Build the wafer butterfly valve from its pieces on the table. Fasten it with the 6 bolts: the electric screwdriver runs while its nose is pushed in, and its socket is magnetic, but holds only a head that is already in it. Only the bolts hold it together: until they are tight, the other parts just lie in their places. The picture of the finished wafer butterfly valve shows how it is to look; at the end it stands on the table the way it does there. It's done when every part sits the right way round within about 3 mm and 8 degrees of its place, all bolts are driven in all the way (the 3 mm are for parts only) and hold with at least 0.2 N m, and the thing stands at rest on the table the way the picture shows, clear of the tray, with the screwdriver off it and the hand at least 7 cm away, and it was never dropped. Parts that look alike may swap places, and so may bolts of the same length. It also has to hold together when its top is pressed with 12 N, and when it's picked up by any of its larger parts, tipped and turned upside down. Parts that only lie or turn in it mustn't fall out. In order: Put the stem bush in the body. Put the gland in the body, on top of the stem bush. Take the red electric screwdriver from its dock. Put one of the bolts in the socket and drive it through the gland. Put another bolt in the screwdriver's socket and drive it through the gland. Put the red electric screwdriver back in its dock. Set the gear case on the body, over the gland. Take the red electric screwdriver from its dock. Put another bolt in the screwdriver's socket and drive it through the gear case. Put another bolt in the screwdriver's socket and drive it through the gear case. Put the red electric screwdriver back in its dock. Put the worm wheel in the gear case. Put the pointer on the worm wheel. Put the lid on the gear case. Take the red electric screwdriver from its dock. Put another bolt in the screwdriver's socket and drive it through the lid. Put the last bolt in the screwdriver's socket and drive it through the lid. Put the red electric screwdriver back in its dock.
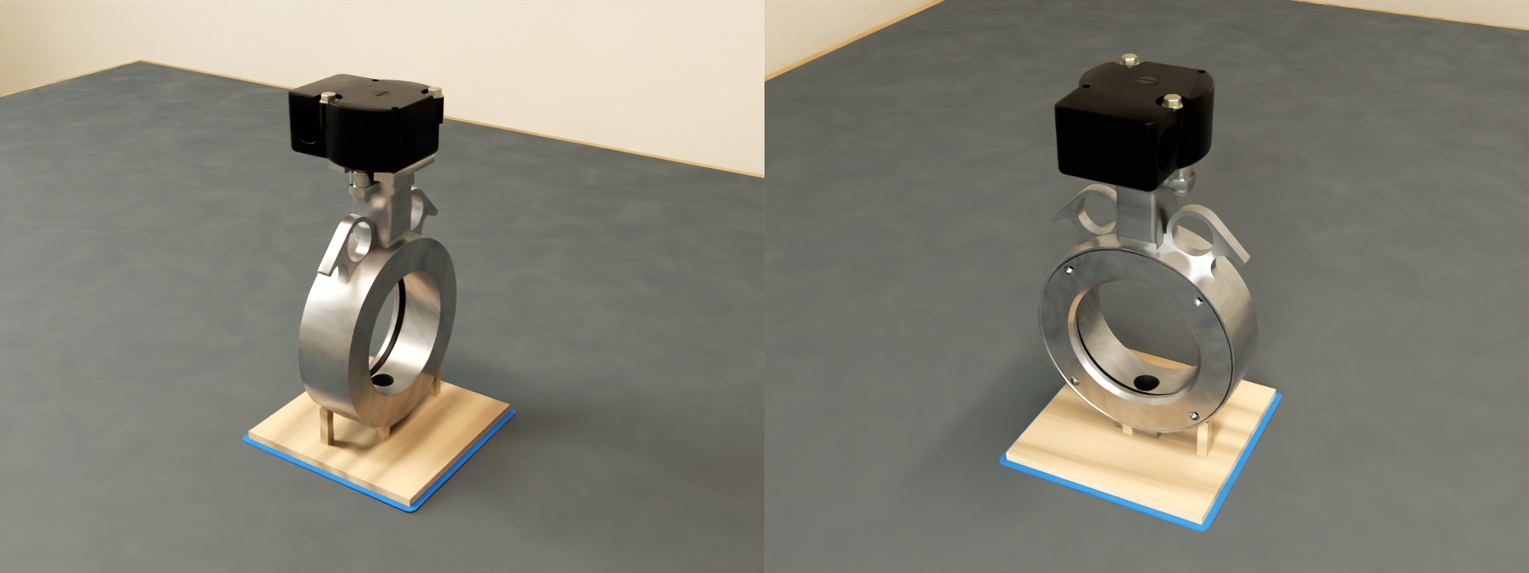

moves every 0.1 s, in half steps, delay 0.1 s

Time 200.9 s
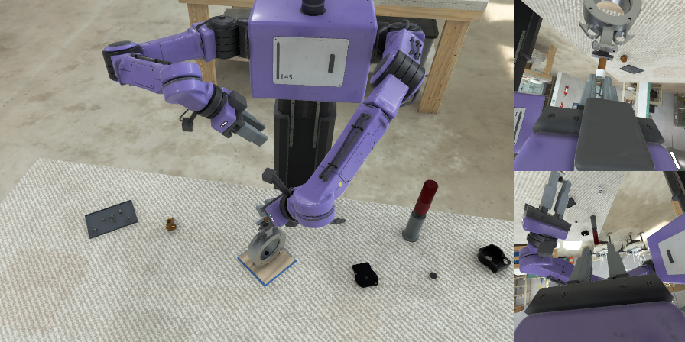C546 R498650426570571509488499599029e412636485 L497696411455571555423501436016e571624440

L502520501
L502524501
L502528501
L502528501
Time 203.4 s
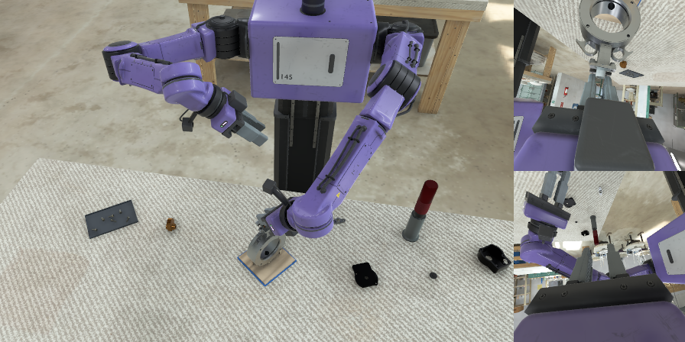C546 R498650426570571509488499599029e412636485 L497705411455571555423501436016e570630439

L500506500
L500506500
L500506500
L500506500
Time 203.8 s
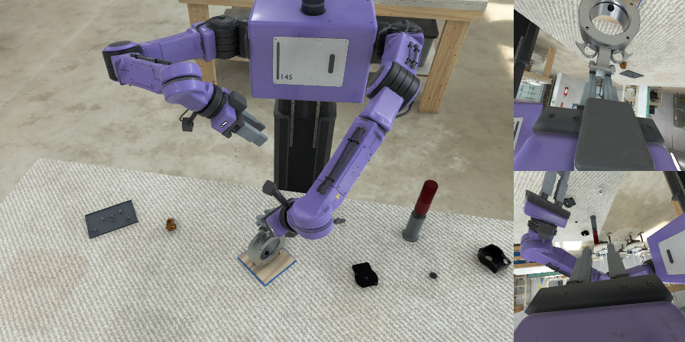C546 R498650426570571509488499599029e412636485 L497706411455571554423501436016e570630439

hold
L500506500
hold
L500506500
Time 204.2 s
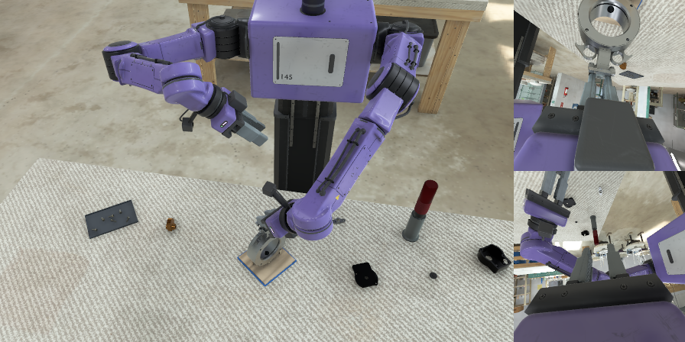C546 R498650426570571509488499599029e412636485 L497707411455571555423501436016e570631439

hold
L500506500
hold
hold
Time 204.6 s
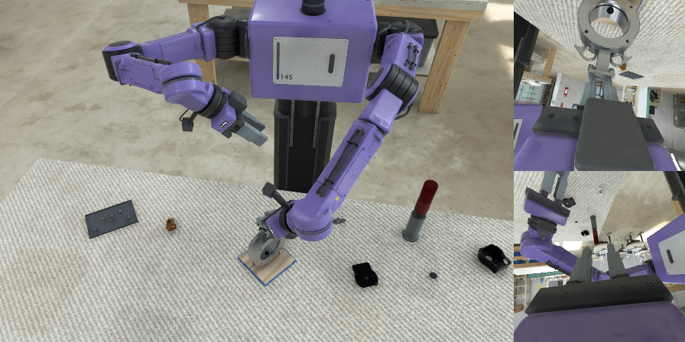C546 R498650426570571509488499599029e412636485 L497707411455571555423501436016e569632439

hold
hold
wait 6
L500500500500500500515
L500500500500500500511
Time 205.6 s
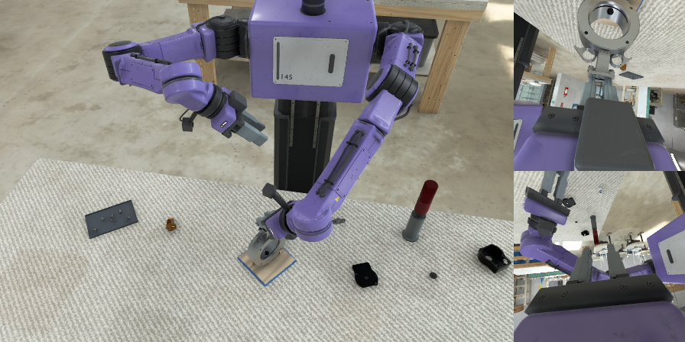C546 R498650426570571509488499599029e412636485 L497708411455571555423501436016e569632439

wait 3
L500498500
L500494500
L500488500
L500482500
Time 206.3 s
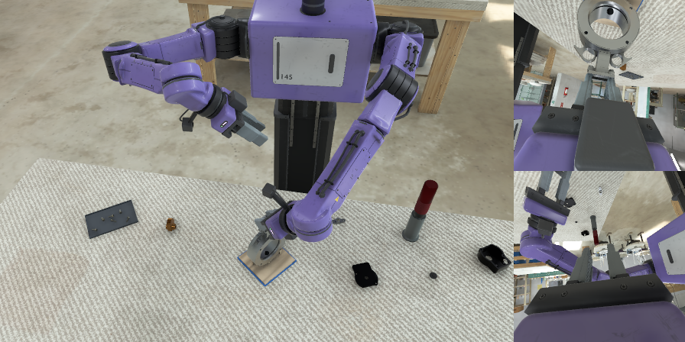C546 R498650426570571509488499599029e412636485 L497708411455571555423501436027e569632439

L502472501
L500460500
L500452500
L502450501
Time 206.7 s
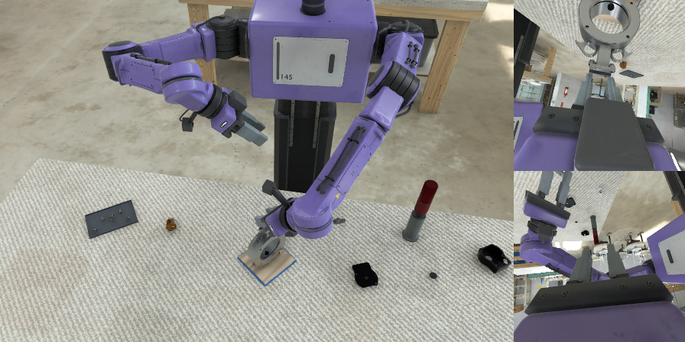C546 R498650426570571509488499599029e412636485 L497704411455571554423501436027e570630439

L502456501
L500464500
L500476500
hold
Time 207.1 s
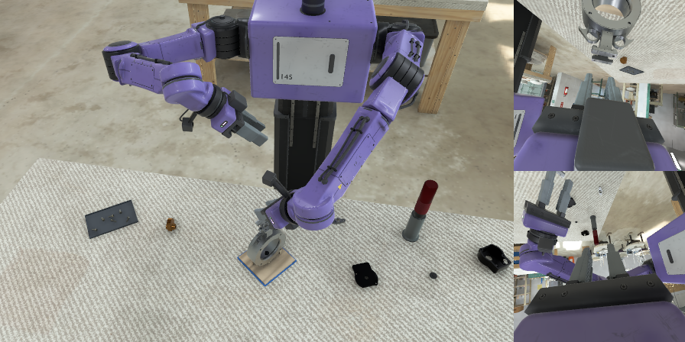C546 R498650426570571509488499599029e412636485 L497698411455571554423501436027e571625440

hold
hold
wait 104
L509500505496506502500
L519500511488514505500
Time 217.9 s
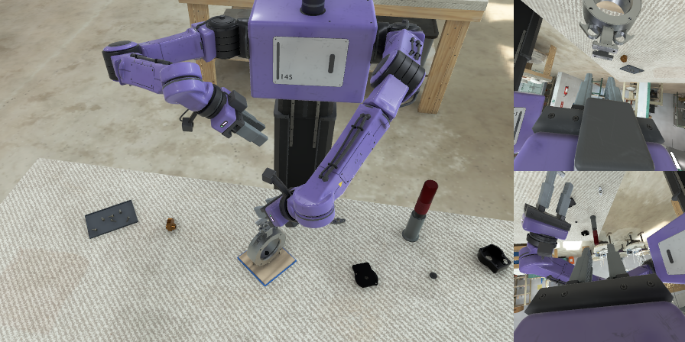C546 R498650426570571509488499599029e412636485 L497696411455571555423501436027e571624440

L543504524474530509500
L567508536460544516500
L590522548445564521500
L602538556437578525500
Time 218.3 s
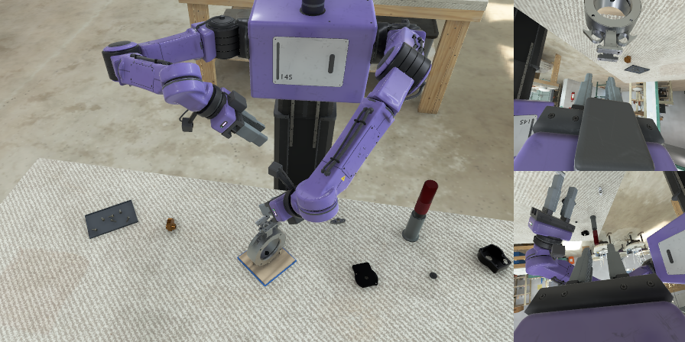C546 R498650425570571509488499599029e412636485 L502697413458575552417492445027e574618441

L608562558432590524500
L607580557432596521500
L604594554433602517500
L599598553436604514500
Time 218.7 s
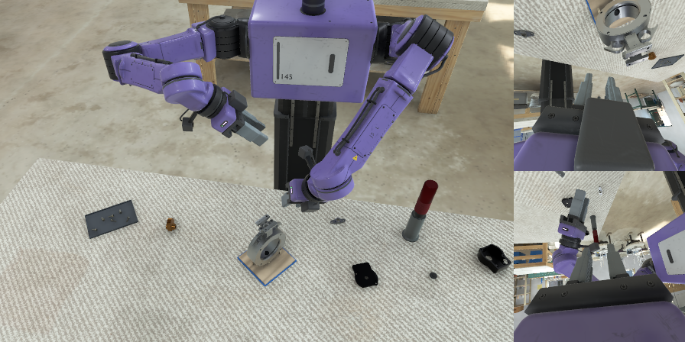C546 R498650426570571509488499599029e412636485 L517704421468586540405470488027e583606444

L596600553440606509500
L595598552445606506500
L590594548452602501500
L584588543457596498500
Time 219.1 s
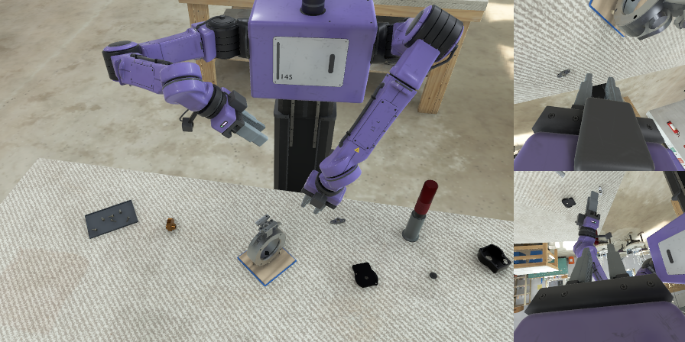C546 R498650426570571509488499599029e412636485 L533721430481596523420472553027e586602446

L575580538463586494500
L568570534470578492500
L559560529475568492500
L553552527479560490500
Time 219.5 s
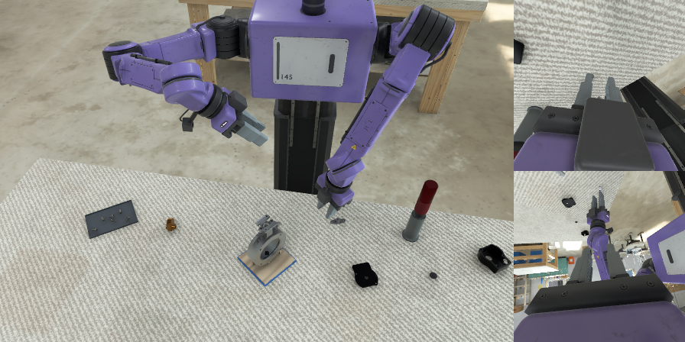C546 R498650426570571509488499599029e412636485 L543732435490599511448485584027e581603447

L546546523481550492500
L538538520484544491500
L528530516488534492500
L519522511491526495500
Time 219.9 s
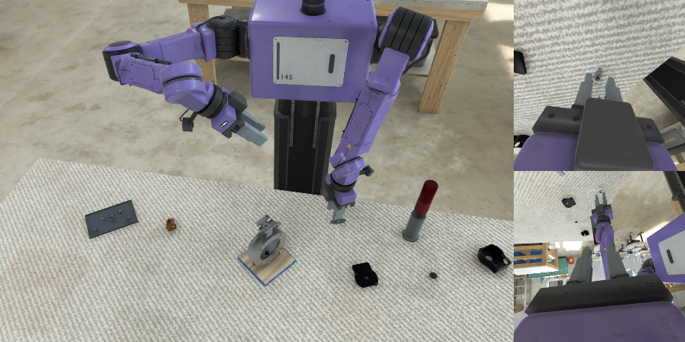C546 R498650426570571509488499599029e412636485 L551740439496600503474496596027e572604449

L512514508494516498500
hold
hold
hold
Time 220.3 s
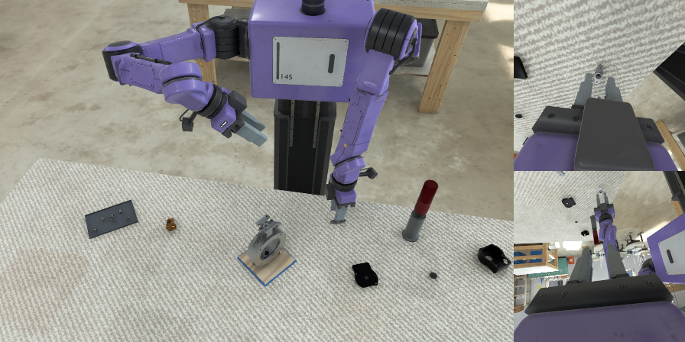C546 R498650426570571509488499599029e412636485 L553742441499600499485500599027e566605451

hold
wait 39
L503504500
L503508500
L504518501
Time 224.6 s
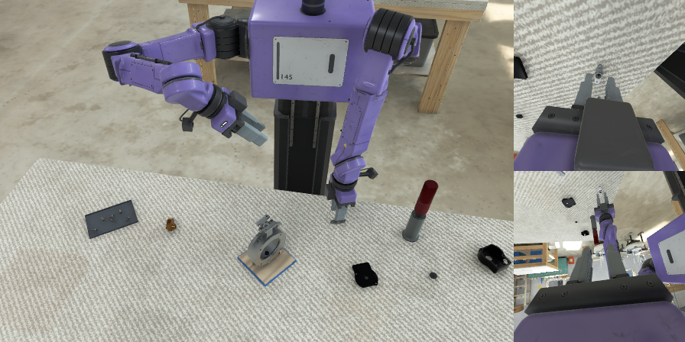C546 R498650426570571509488499599029e412636485 L553742441499600499486501599027e565605451

L506524500
L507532501
L506534500
L503532500
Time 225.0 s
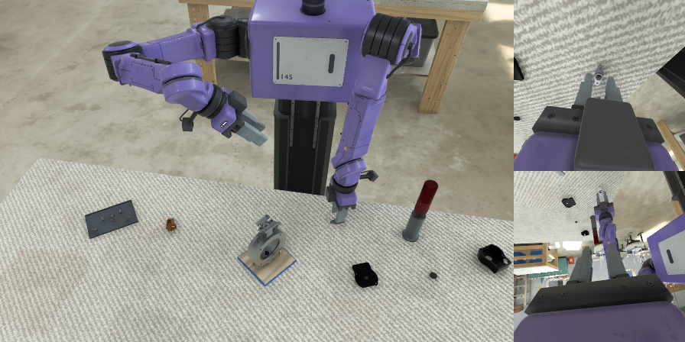C546 R498650426570571509488499599029e412636485 L554746441499600499486501599027e564608450

L503528500
L500522500
L500516500
hold
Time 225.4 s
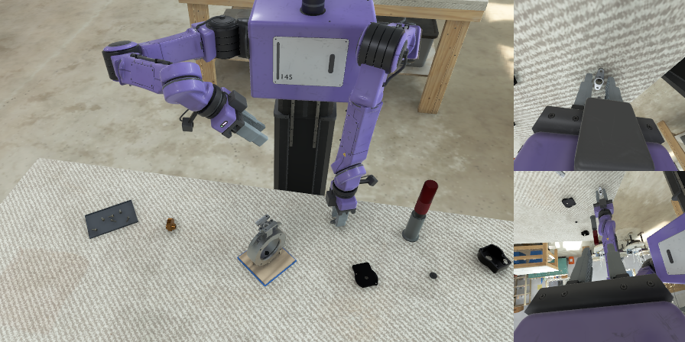C546 R498650426570571509488499599029e412636485 L554750441499600499485501599027e562612449

hold
hold
hold
L500500500500500500473
hold
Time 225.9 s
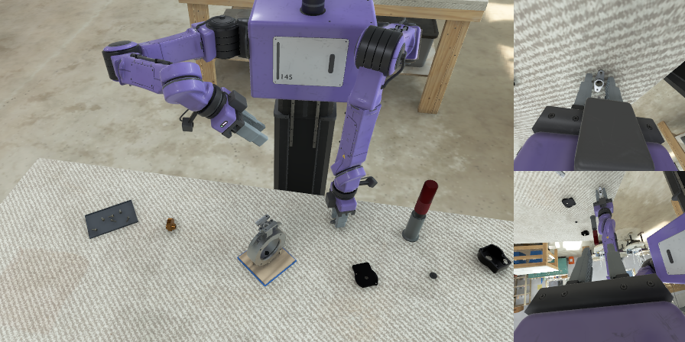C546 R498650426570571509488499599029e412636485 L554751441499600499486501599027e561613449

hold
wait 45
R502502501504504498500 L500496500
R503506503508510497500 L500490500
R507510504519520493500 L499476502
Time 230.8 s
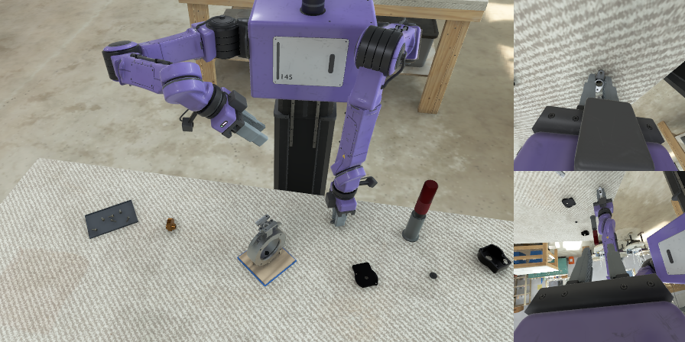C546 R498650426570571509488499599029e411636485 L554751441499600499486501599017e561613449

R512516505533534486500 L499458502
R518522507548548481500 L496440502502492504500
R523530507562562474500 L491428498503478508500
R526534506573568470528 L485422495508458518500
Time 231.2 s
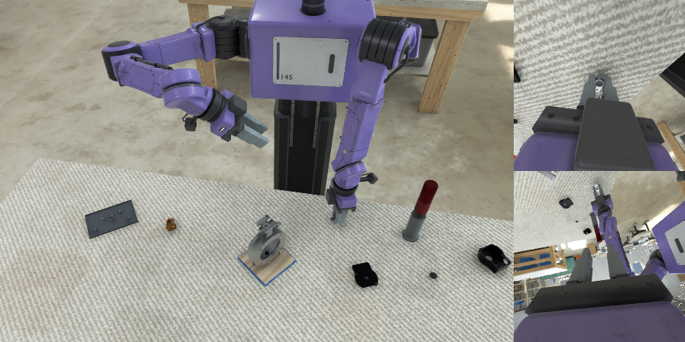C546 R499652426575566508501486599029e410637487 L554746441498600499485501599017e563608450

R528538508581570467500 L477424493513438527500
R528536508588568465500e480530538 L471426491520420535500
R529536506591564462500 L464428490523408541500
R527536505593558461500 L462428489530402542500
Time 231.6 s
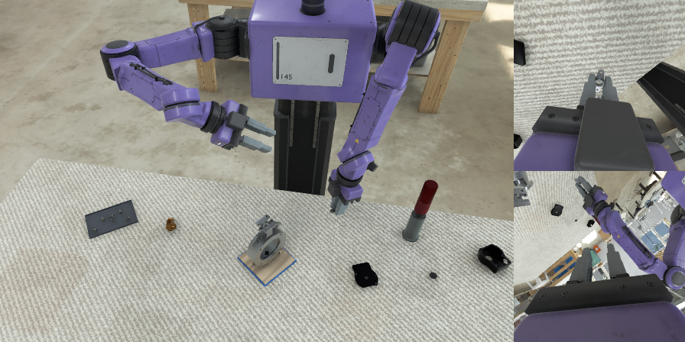C546 R504658428587549502531442576029e406641494 L551734440485599503455491589017e585599449

R523536504592552460500 L459426489536398544500
R522536505592546460500 L458426488545400543500
R520534504589540460500 L459428486550400543500
R520532504585534462500 L459428486556404542500
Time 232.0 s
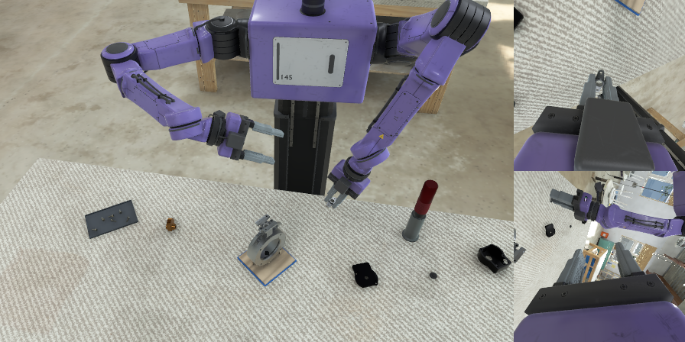C546 R507663428594533497532413537057e405644497 L545724438464593505425468558017e602599448

R517530504578528464500 L461428485560408541500
R515524505571524466500 L461426485566412540500
R512522505563518470500e501528508 L461426485570418539500e605556519
R510518503557514473500 L462426486575422538500
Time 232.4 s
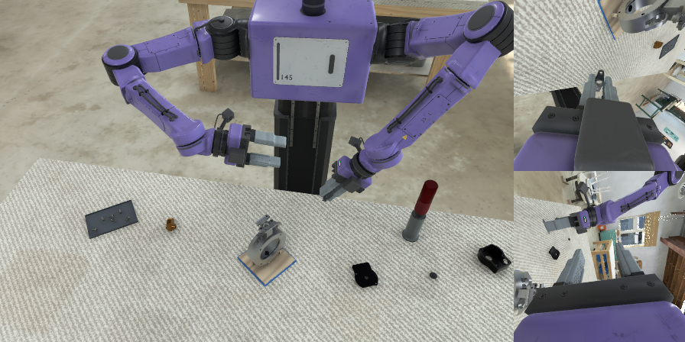C546 R510667429598517492517402493057e405647498 L539714436442581508419442505017e621604450

R509516505551510475500 L464426487579428536500
R509514505545508478500 L466424487585432536500
R507512504538508480500 L466422487591436535500
R506510502533506483500 L466422487594442535500
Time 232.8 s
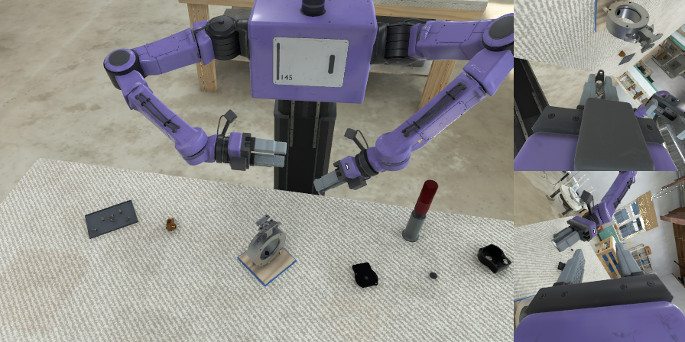C546 R511670429599507489502406465057e405651499 L534703434425565511439437452017e634612453

R504506501524504487500 L466422487596446535500
L468424486598452534500
R502502501508502497500 L469426484598458534500
L472430487595466531500
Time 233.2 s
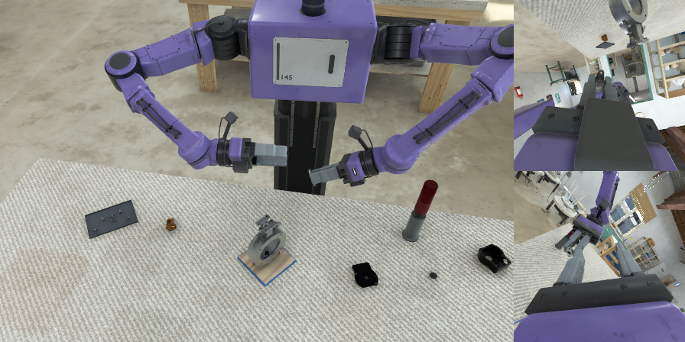C546 R512671430599501487494413452057e405652499 L529691432411544513469463413017e639618454

L472436489589474529500
L477440490580480526500
L478448492570486523500
L482454493562490519500
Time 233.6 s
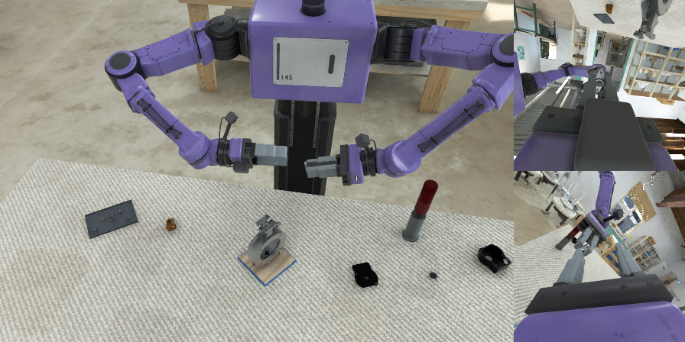C546 R512671430599501486494413450057e405652499 L525681430404523514486504401017e641623454

L484458494557492517500
L487462494551494514500
L487466497545496515500
L490474497538496511500
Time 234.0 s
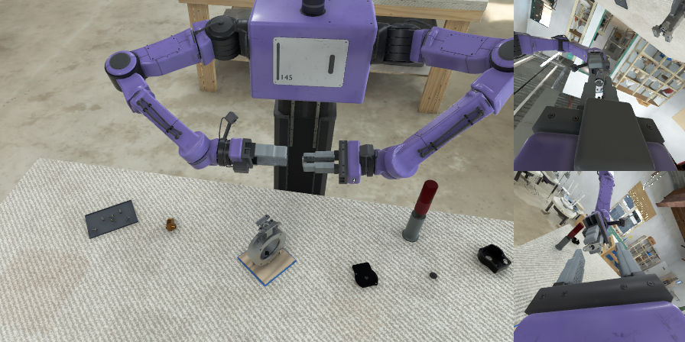C546 R512671430599501486494413450057e405652499 L522675429401509514490533406017e640625453

L493482496529498509500
L496488499519498506500
L498494499
hold
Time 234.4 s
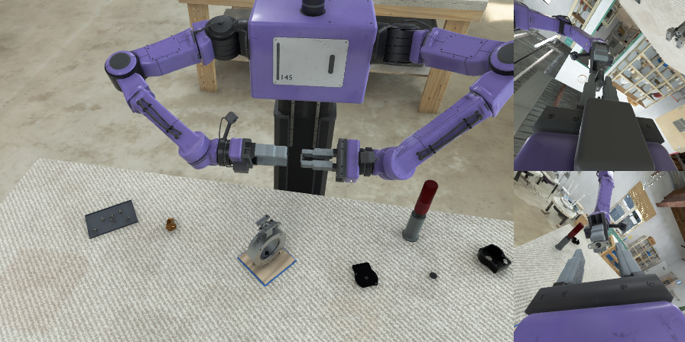C546 R512671430599501486494413450057e405652499 L521672428401502514489549413017e640627452

hold
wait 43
R503500500
R506500500
R511500499
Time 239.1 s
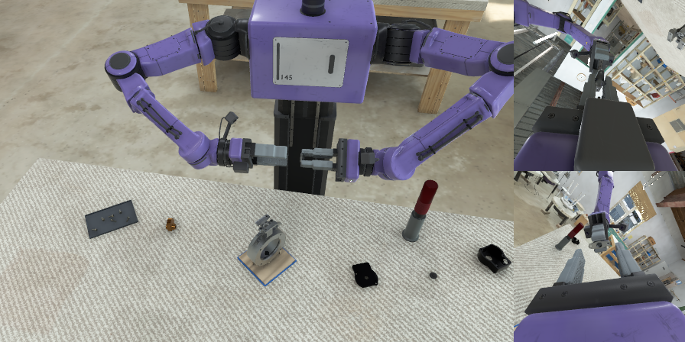C546 R512671430599501486494413450057e405652499 L521671428401501514489550414017e640627452

R518500497
R525500495
R531500495
R532500496
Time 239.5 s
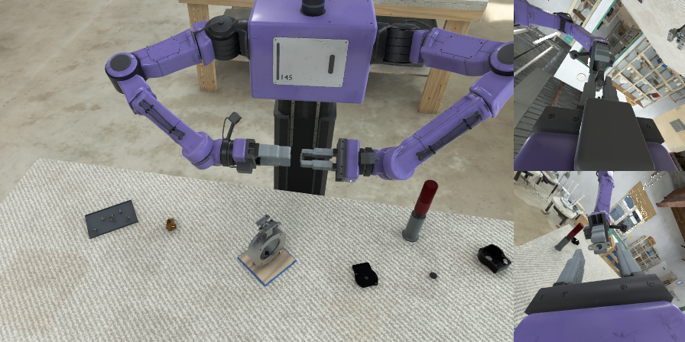C546 R515671429599501486494413450057e405653498 L521671428401501514489550414017e640627452

R529500496
R525500498
R520500498
R515500497
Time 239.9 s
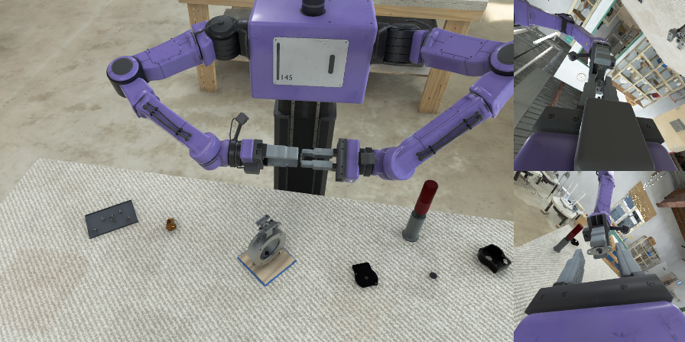C546 R519671429599501486494413450057e407654495 L521671428401501514489550414017e640627452

R511500499
hold
R504500501
hold
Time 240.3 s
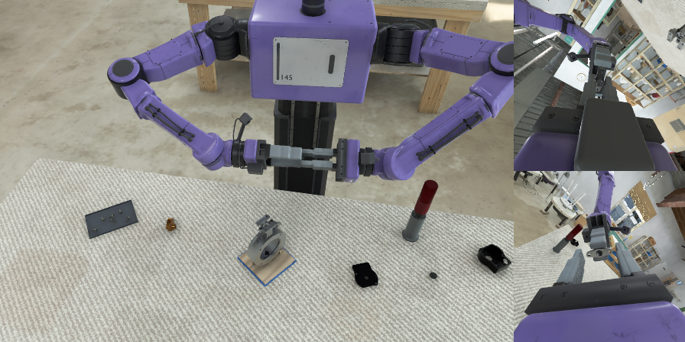C546 R521671428599501486494413450057e408654493 L521671428401501514489550414017e640627452

R502500501
hold
R500500500501500498460
R500500500501500498460
R500500500500500500460
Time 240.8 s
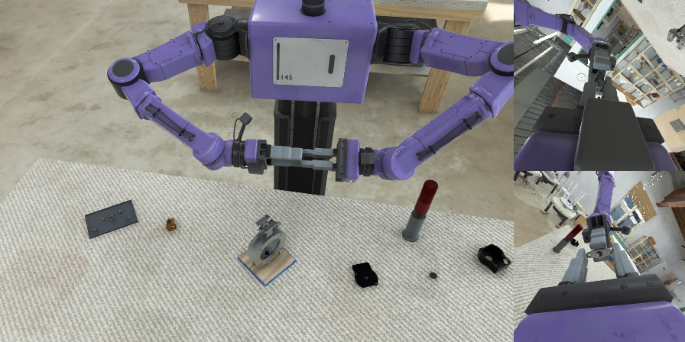C546 R521671428599501486494414450046e408654493 L521671428401501514489550414017e640627452

R500500500500500500490
R500500500500500500490
R500500500500500500490
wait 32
L500500500500500500517
hold
hold
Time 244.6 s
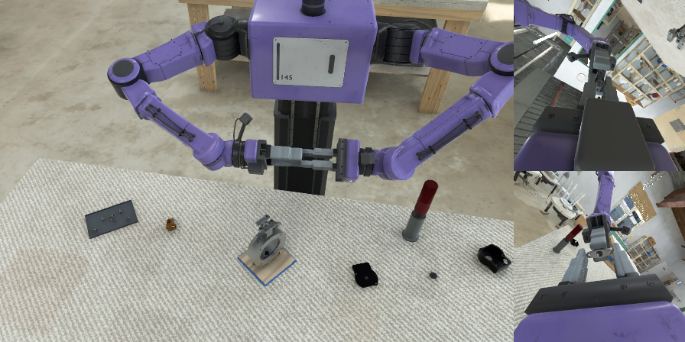C546 R521671428599500486493414450046e408654493 L521671428401501514489550414029e640627452

hold
L503500500
L508500499
L520500498
L533500499
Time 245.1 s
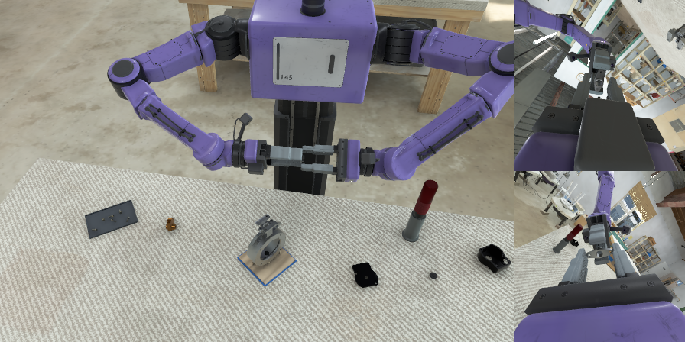C546 R521671428599500486493414450046e408654493 L522671428401501514489550414034e640627452

R500502500497498503500 L549500495
R498506496495498509500 L567498492
R495514490486498520500 L587498488
R490524487479496534500 L604498486
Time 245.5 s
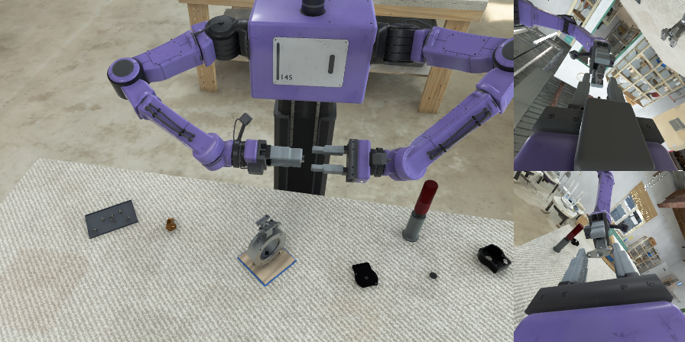C546 R521671428599502487495413451046e408654493 L529671427401501513489550414034e644627455

R484534481468492549500 L612500486
R478542476461488561500 L614500484
R474548472455484572500e511428472 L598502487
R468550470453480576500 L577502487
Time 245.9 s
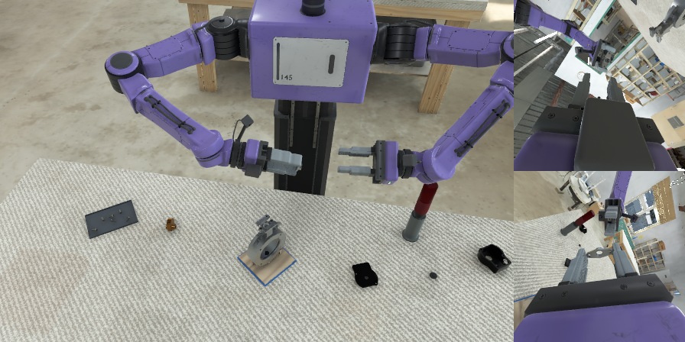C546 R519676426597523489518408466046e408648490 L545671425401501513489550414034e652627464

R464552469454476579500 L552502492
R462552468456472579500
R462552468459468578500
R460550466462462578500
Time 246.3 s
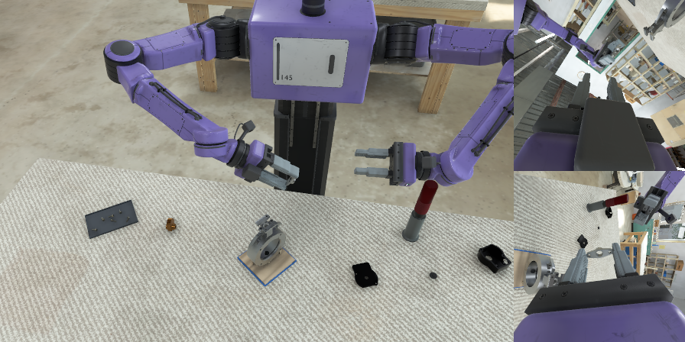C546 R515684422582556491555417492046e411637485 L553671424401501513489550414034e656628470

R460548466466458579500e555432445
R459548468471452577500
R459546471476452574500
R462544473480450570500
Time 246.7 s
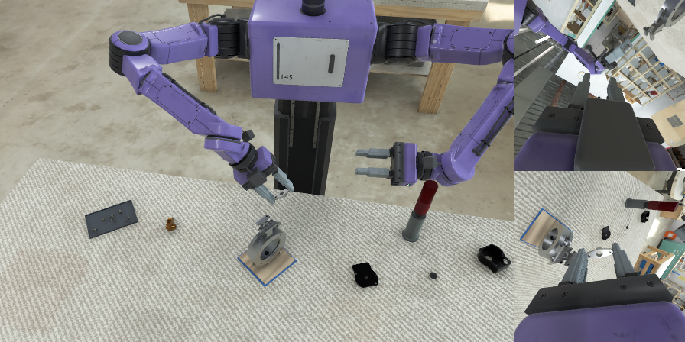C546 R509692417556582494582446520046e418626478 L553671424401501514489550414034e656628470

R465538476485454564500
R470532480490456557500
R473526482494460550500
R476522482498464546500
